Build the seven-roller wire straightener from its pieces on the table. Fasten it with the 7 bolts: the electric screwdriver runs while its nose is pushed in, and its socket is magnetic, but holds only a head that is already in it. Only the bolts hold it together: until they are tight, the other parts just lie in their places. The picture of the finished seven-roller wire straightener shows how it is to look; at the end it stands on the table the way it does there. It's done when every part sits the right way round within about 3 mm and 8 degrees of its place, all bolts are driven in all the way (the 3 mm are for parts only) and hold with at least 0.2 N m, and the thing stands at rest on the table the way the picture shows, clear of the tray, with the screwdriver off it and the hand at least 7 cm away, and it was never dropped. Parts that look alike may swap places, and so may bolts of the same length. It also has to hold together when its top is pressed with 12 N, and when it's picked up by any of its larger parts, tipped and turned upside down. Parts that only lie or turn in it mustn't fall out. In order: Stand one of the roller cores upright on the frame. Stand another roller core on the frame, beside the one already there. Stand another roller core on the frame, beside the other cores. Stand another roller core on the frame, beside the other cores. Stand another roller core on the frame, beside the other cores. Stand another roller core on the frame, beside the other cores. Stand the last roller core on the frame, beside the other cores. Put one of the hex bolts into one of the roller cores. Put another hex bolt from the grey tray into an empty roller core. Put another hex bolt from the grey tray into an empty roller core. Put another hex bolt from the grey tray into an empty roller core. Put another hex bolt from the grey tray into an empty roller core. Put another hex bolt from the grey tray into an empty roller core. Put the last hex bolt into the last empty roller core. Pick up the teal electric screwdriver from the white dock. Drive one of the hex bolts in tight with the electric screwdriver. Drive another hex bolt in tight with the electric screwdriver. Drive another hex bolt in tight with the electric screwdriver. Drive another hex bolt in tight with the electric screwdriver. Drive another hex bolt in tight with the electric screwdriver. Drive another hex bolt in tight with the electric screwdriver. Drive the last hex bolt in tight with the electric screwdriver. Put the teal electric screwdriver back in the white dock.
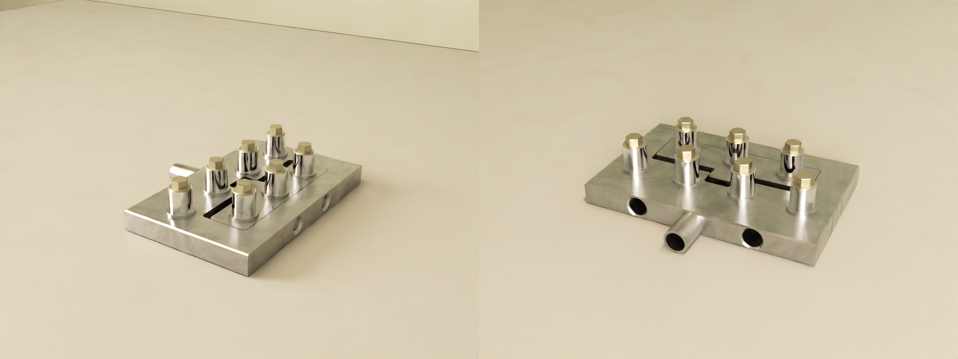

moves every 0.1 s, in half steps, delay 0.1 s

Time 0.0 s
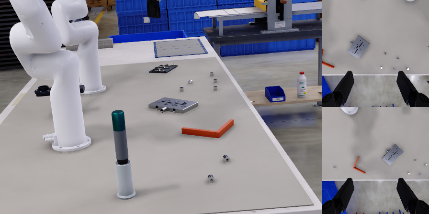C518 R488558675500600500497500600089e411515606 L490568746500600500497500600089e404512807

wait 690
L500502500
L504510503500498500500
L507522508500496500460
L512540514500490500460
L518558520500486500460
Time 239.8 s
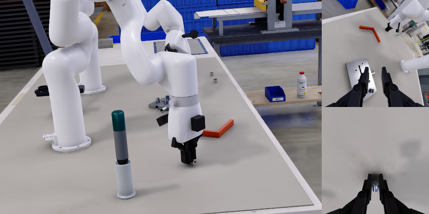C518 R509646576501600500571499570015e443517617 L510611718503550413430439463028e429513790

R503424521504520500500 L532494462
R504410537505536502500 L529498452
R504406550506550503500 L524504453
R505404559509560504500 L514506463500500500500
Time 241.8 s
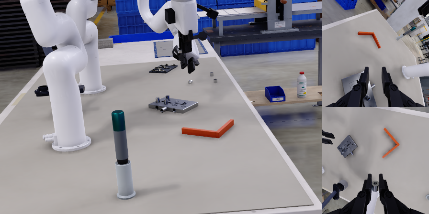C518 R513579638499596527523527406015e408511635 L517612706502550413430439463028e437516785

R505530568509564520500
R504542566507564521500
R504550566508562523500
R503556564508560523500
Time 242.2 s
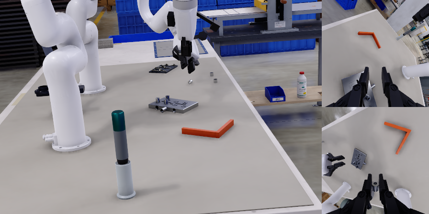C518 R514586651498594533475532409015e410511636 L517612706503550413430439463028e437516785

R502560567509562525500
R502562567508564523500
R503562564509562525500
R503560569507560526500
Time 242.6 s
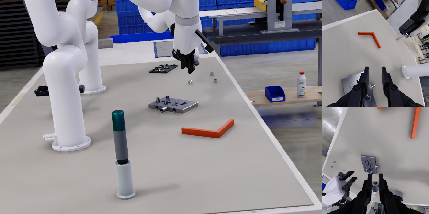C518 R516601667498591541428527436015e416511636 L517612706503550413430439463028e437516785

R503560569508558527500
R503560572508558527500
R503556569506558528500
R503546569505552527500
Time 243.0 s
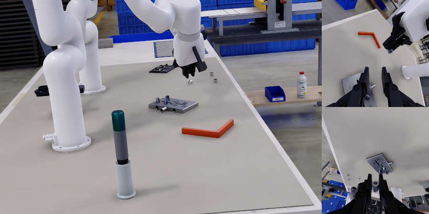C518 R517613682497588547404511474015e425511635 L517612706503550413430439463028e437516785

R503536564505544522500
R504518550505530513500
R502504533502516508500
R500498516
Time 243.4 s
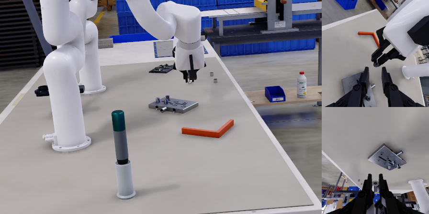C518 R517618692498587550400500496015e431512635 L517612706503550413430439463028e437516785

hold
R500500500502500499500
hold
hold
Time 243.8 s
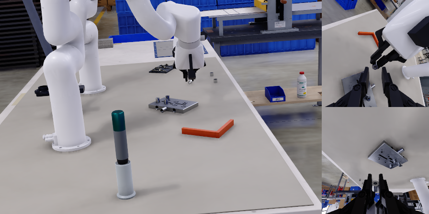C518 R517617693498586550400499497015e431512635 L517612706503550413430439463028e437516785

hold
R500500500
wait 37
L499504494
L501510486
L499514478
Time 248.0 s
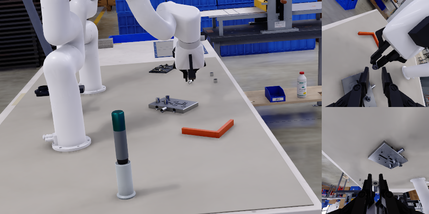C518 R517617693498586550400499497015e431512635 L517613704502550413430439463028e438517785

L502514478
L501512481
L501508486500500500472
hold
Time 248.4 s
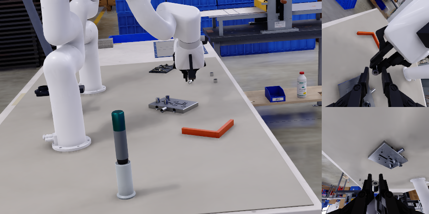C518 R517617693498586550400499497015e431512635 L517615701502550413430439463028e440518783

hold
hold
hold
L500500500
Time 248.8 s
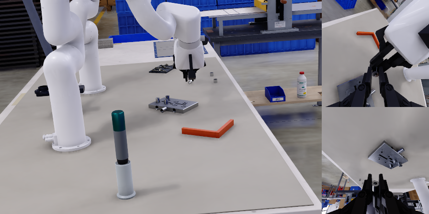C518 R517617693498586550400499497015e431512635 L517615700502550413430439463016e441518783

hold
hold
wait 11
R500500500500500500514
R500500500500500500513
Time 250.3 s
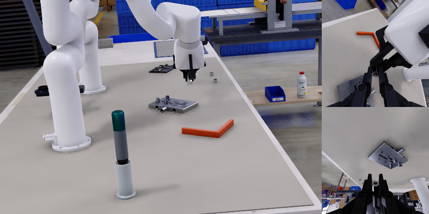C518 R517617693498586550400499497015e431512635 L517615700502550413430439463015e441518783

hold
hold
hold
R501504493 L499496507
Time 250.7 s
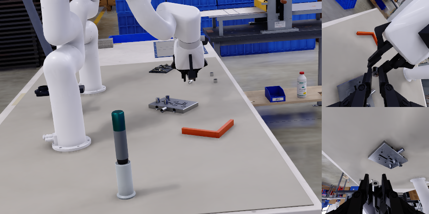C518 R517617693498586550400499497028e431512635 L517615700502550413430439463015e441518783

R500510484 L497492515
R501516465498500501500 L495500523514500501500
R503516451496500500500 L484516525533500502500
R510510426488500500500 L477528524551500502500
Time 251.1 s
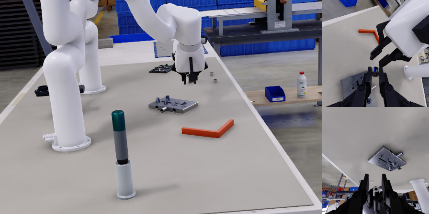C518 R517620688498587549400499497028e432512634 L516615704502556417431441459015e439517784

R513500411481500499500 L475536525560500501500
R518490399474500498500 L475536525563500502500
R516484400472500499500 L478536526562500500500
R516480400470500500500 L475538525563500502500
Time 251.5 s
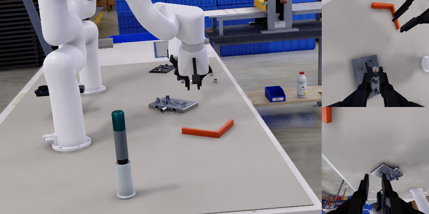C518 R520619669498593537400499497028e429512633 L511622710501584446431461438015e433515782

R517480397470500500500 L472540524563500502500
R517482402470500500500 L475540525557500501500
R520482398470500498500 L478540521551500502500
R516482412474500498500 L485534515537500500500
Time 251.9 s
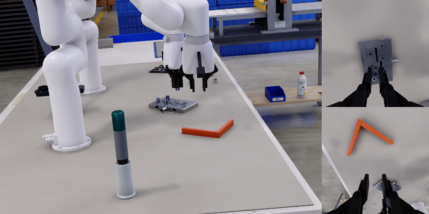C518 R523615645499599514400499498028e427511632 L505632715500599489432492428015e433517776

R513484424477500499500 L491526509523500501500
R512488443481500499500 L497518506512500500500
R508494464487500500500
R502498483
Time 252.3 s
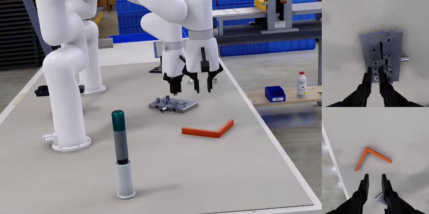C518 R525613633499600501400499498028e427511631 L504636717500600500432500427015e435518773

hold
R500500500
hold
hold
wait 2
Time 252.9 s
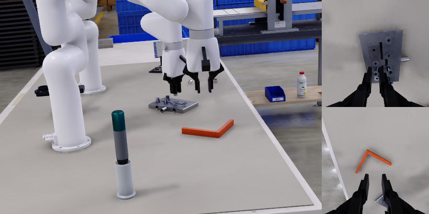C518 R526612632499600500400499498028e427511631 L504636717500600500431500427015e435518773

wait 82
L499510498
L497520499
L498528501
L500524500
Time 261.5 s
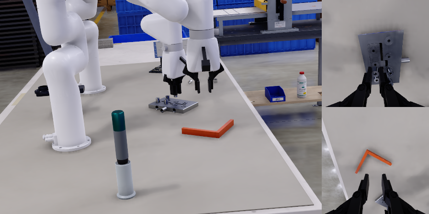C518 R526612632499600500400499498028e427511631 L504638717500600500431500427015e436519772

L500518500
L499510498
L500506500
hold
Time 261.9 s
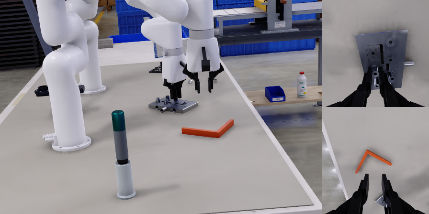C518 R526612632499600500400499498028e427511631 L504641717500600500432500427015e438520771

hold
hold
Le507500508
hold
hold
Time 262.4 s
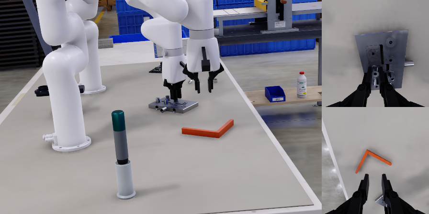C518 R526612632499600500400499498028e427511631 L504641717500600500431500427015e438520772

hold
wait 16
L498502501500500500514
L498502501500500500509
hold
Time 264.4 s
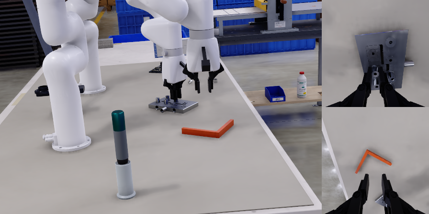C518 R526612632499600500400499498028e427511631 L504642717500600500431500427018e438520772

hold
hold
L503492501
L501482502
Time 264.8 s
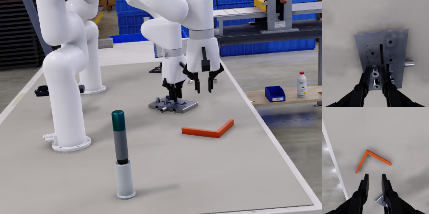C518 R526612632499600500400499498028e427511631 L503642717500600500431500427024e438520772

L505470513500492500500
L507466530500480500504
L516470559500464500500
L520478583501452502500
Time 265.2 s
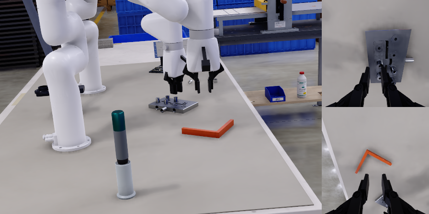C518 R526612632499600500400499498028e427511631 L505636721500600500439500421024e436518775

L524486598501442502500
L524492598500440500500
L522498599500438500500
L522498599500440500500
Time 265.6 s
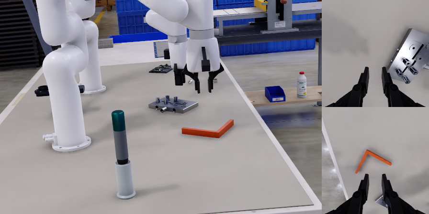C518 R526612632499600500400499498028e427511631 L510633741500600500476500403028e432515782

L523500601500440500500
L524500598500440500500
L524500598500440500500
L526496598500440500500
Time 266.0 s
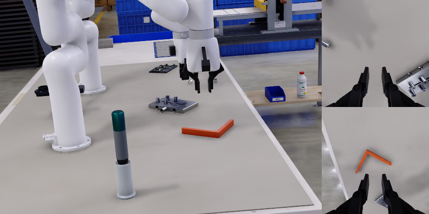C518 R526612632499600500400499498028e427511631 L516633765500600500527500404028e431514787

L525498596500442500500
L527500599500440500500
L525506600500440500500
L523510597500440500500
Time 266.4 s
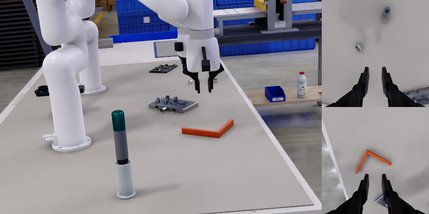C518 R526612632499600500400499498028e427511631 L521633785500600499565500424028e433514790

L521516589500446500500
L518520579500454500500
L514524554502468499500
L507522530502482499500
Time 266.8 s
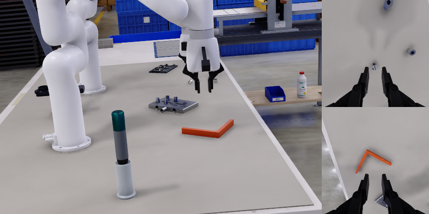C518 R526612632499600500400499498028e427511631 L525637801500600499586500450028e439517790

L503518510
L500508504500498500500
hold
hold
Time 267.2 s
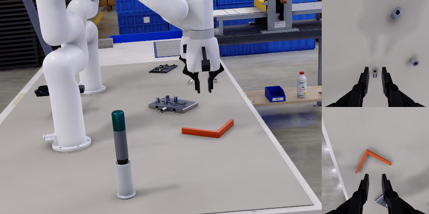C518 R526612632499600500400499498028e427511631 L526639803500600500588500453028e441517790

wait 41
L499502498
L495514491
L491526484
L488536482
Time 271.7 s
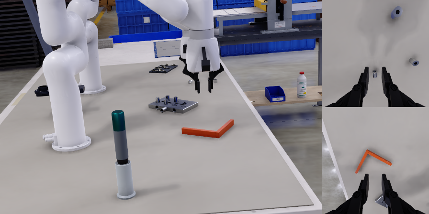C518 R526612632499600500400499498028e427511631 L525641801500600500588500452028e442518789

L492534486
L493528492
L496520497500500500472
hold
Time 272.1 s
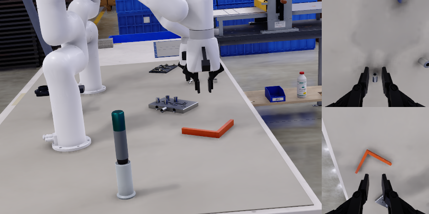C518 R526612632499600500400499498028e427511631 L523648799500600500588500452028e445519788

L502502499
hold
hold
hold
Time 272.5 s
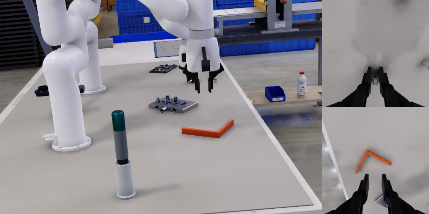C518 R526612632499600500400499498028e427511631 L523648799500600500588500452015e445520788

hold
hold
hold
hold
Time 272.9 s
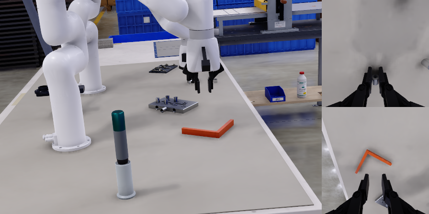C518 R526612632499600500400499498028e427511631 L524648799500600500588500452015e445520788

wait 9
R499500503500498500500 L500496500
R499500510504490500500 L500486500
R495500521509478500500 L501472497
R490498533515464499500 L499452485497496499500
R488498545521452497500 L496438468494494501500
